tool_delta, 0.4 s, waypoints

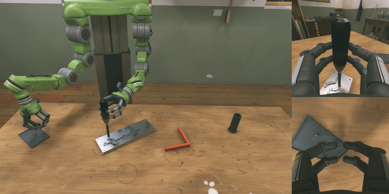R -550 669 719, 22 97 -12, 97 -21 13, 10, tips 19 -13 131, 18 13 131, -18 13 131, -18 -13 131. L -182 523 668, -52 12 -85, -85 1 52, 27, tips 18 21 146, 18 -22 146, -18 -22 145, -18 21 146. Base. Camera 717, 1 55 84, 100 -1 0

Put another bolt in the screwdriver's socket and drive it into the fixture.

R506469497517523443501t500499500i500500500m500500500r500500500 L501500500500500500486t500471486i501544474m501543474r500459478
